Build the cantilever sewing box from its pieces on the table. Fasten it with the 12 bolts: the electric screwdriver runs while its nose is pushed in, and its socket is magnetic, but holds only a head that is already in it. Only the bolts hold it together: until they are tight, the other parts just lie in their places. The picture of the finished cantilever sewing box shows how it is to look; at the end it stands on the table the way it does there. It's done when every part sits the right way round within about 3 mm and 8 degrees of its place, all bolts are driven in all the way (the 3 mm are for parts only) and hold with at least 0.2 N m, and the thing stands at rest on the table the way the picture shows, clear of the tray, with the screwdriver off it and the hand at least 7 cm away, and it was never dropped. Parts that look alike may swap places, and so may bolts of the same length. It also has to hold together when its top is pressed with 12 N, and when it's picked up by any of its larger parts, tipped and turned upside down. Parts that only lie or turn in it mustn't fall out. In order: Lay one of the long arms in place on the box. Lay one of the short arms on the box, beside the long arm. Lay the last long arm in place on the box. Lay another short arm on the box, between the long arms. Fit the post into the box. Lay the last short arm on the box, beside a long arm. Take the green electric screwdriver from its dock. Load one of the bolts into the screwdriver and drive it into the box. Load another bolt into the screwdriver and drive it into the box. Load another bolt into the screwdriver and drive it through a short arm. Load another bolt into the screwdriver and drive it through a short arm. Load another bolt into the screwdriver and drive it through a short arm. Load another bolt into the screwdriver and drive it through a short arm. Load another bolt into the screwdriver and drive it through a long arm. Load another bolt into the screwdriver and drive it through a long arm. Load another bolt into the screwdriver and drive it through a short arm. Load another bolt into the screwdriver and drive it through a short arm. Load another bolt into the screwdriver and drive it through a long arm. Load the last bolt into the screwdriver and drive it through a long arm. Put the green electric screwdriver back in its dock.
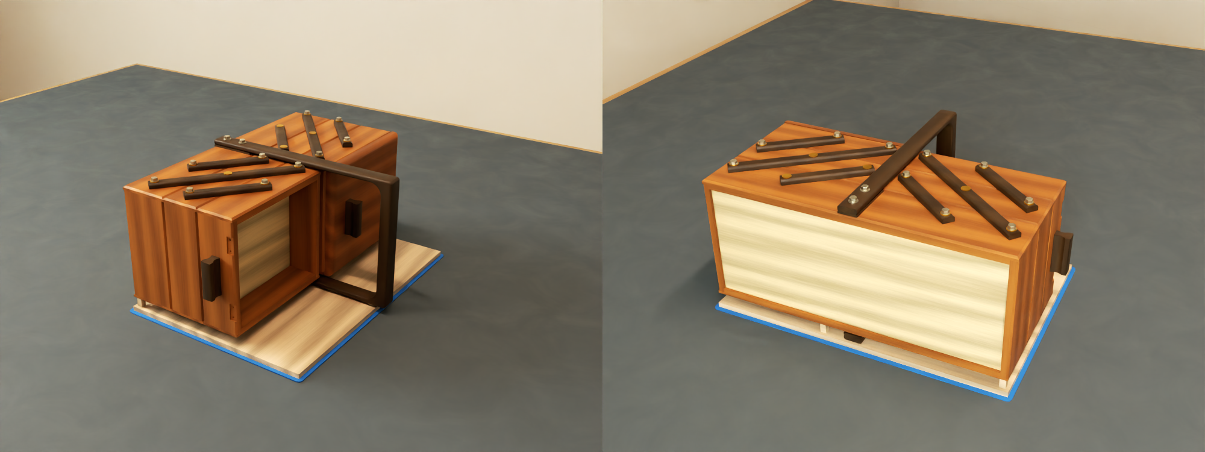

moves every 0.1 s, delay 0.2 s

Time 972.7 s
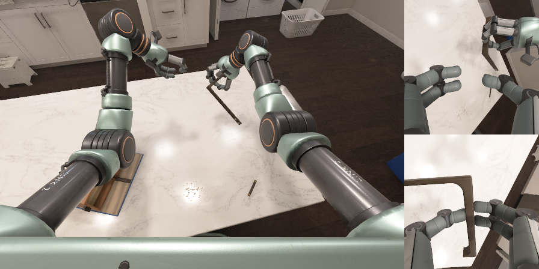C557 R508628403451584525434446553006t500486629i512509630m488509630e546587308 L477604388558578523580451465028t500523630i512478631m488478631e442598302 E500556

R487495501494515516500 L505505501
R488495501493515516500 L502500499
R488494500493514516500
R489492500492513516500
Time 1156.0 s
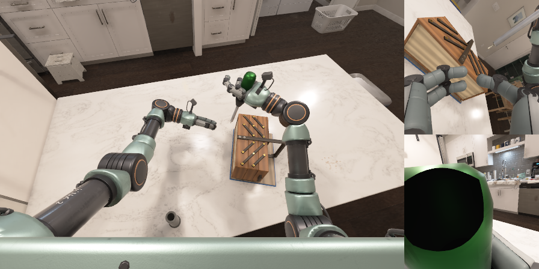C557 R517598369418494557557506582000t500505637i512469560m488468562e567629260 L510648360595527483508428431012t500515629i512486631m488486630e446610293 E500556

R505523490500487495500 L453516488504502520500t500498499i500502499
R501523495500494497500i500542460 L453514487504501519500t500499500i500501500
R499522498 L454513487504501519500t500499499i500502499
R499517499499499499500 L455514488504501519500t500500501i500501500m500501500
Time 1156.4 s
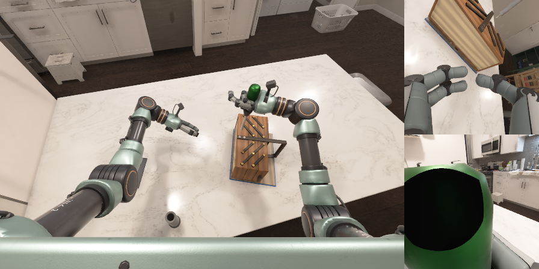C557 R521610363406503535535502594000t500505637i512469560m488468562e575626264 L491657356583553482525437427010t500514629i512487630m488487630e439616286 E500556

R500510499 L454515488503500520500t500499500
Ri500541461 L454515488503500519500t500497498i500502499m500503499
L454515488504500519500t500494497i500504498m500504498
R499498499500500498500 L455514487504500520500t500500501i500500501m500501501
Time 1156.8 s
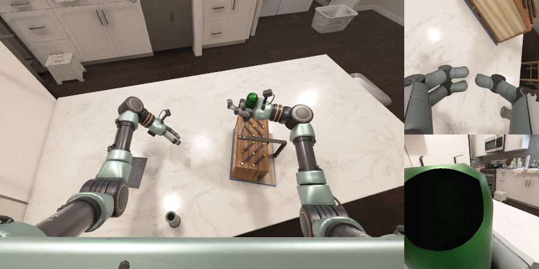C557 R521618363406503533533502594000t500505637i512469560m488468562e574626264 L471665351564576486541451424008t500513629i512488630m488488630e433621279 E500556

L454514486504500522500
Ri500540460 L456513487504500522500
L457514486504499523500m500499500
L459514484505499523500
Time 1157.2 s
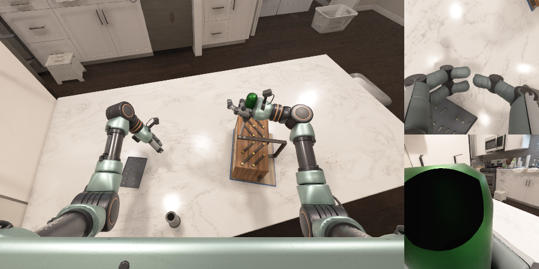C557 R521618363406504533533502594000t500505637i512469560m488468562e574626264 L450672346538592491554470421005t500511629i512490630m488490630e428625271 E500556

Ri500539458 L460516484505499522500
R500498498 L465517486504499520500
Ri500543461 L473522489503500515500
L483526492502500510500
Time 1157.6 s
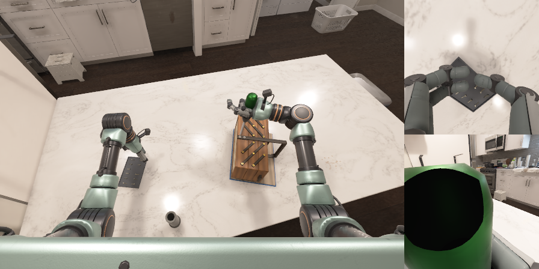C557 R521618364406504533533502594000t500505637i512469560m488468562e574626265 L431680340506600498561495421007t500512630i512489631m488489630e427628261 E500556

L491524495501500505500
L497520497
L499512499
hold
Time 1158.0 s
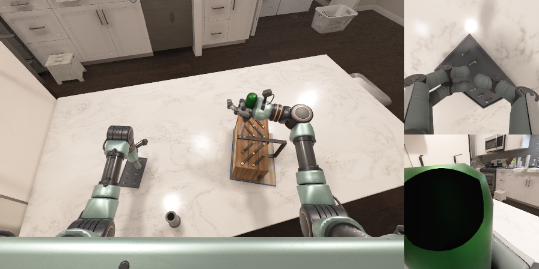C557 R521618364406504533533502594000t500505637i512469560m488468562e574626265 L422691337490599500561507421007t500512630i512489631m488489630e428630256 E500556

hold
hold
hold
hold
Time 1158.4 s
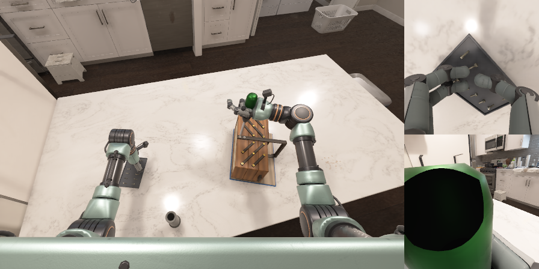C557 R521618364406504533533502594000t500505637i512469560m488468562e574626265 L422694337490599501561507421007t500512630i512489631m488489630e428630256 E500556

hold
hold
hold
hold
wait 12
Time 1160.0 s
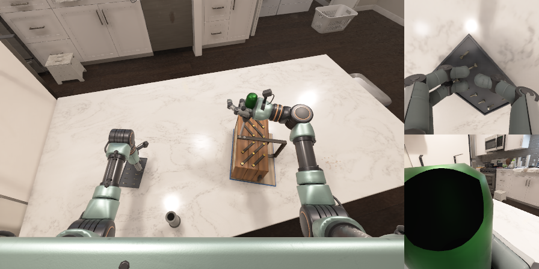C557 R521618364406504533533502594000t500505637i512469560m488468562e574626264 L422694337490599501561507421007t500512630i512489631m488489630e428630256 E500556

R500500499
R500502499
R499502499
R499502499
R500502499
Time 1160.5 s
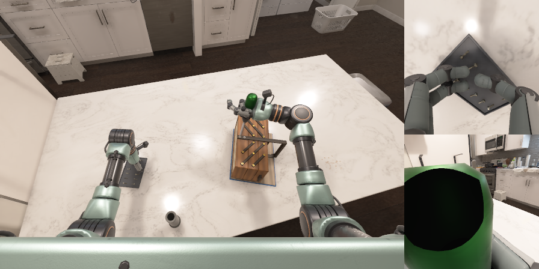C557 R521619364406504533533502594000t500505637i512469560m488468562e574626265 L422694337490599501561507421007t500512630i512489631m488489630e428630256 E500556

R500501499
hold
R499499499
R499500499
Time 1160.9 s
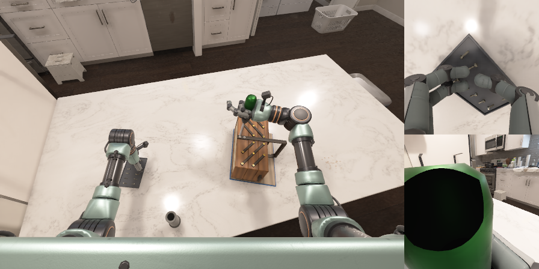C557 R521620364406504533533502594000t500505637i512469560m488468562e574626265 L422694337490599501561507421007t500512630i512489631m488489630e428630256 E500556

R499500499
R499500499
R499499498
R500499498
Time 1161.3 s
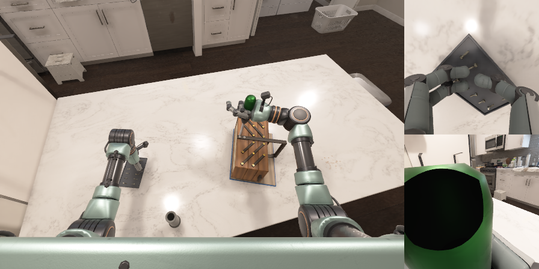C557 R521621364406504533533502594000t500505637i512469560m488468562e573626265 L422694337490599501561507421007t500512630i512489631m488489630e428630256 E500556

R501500498
R501500499
R501500500
R500500500
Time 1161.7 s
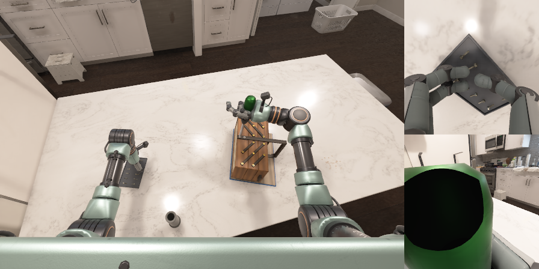C557 R521622364406504533533502594000t500505637i512469560m488468562e573626264 L422694337490599501561507421007t500512630i512489631m488489630e428630256 E500556

R499500500
R499500499
R499500498
R500501498
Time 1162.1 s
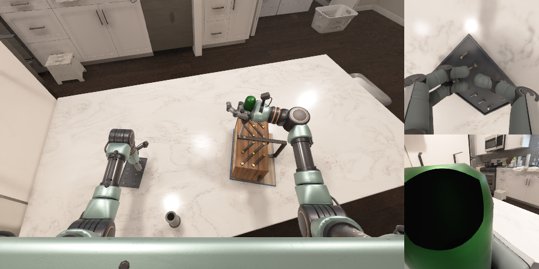C557 R521622364406504533533502594000t500505637i512469560m488468562e573626265 L422694337490599501561507421007t500512630i512489631m488489630e428630256 E500556

R500500498
hold
hold
L500499499
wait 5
R500500499
R500502499
R501503499
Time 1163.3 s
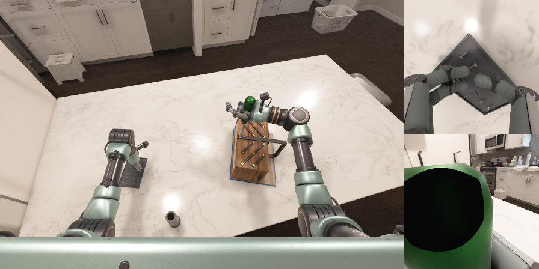C556 R521623364406505533533502595000t500505637i512469560m488468562e573626265 L422694337490599501561507421007t500512630i512489631m488489630e428630256 E500556

R501503499
R500503499
R500504499
hold
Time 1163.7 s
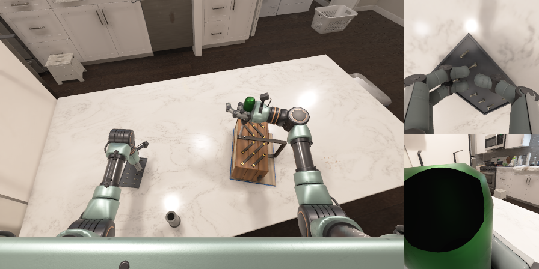C556 R521623364406505533533502594000t500505637i512469560m488468562e573626265 L422694337490599501561507421007t500512630i512489631m488489630e428630256 E500556

hold
hold
hold
hold
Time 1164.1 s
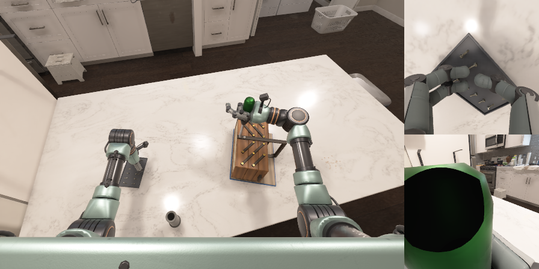C556 R520624364406506533533502594000t500505637i512469560m488468562e573626265 L422694337490599501561507421007t500512630i512489631m488489630e428630256 E500556

R501503499
hold
R501503498
R501504498
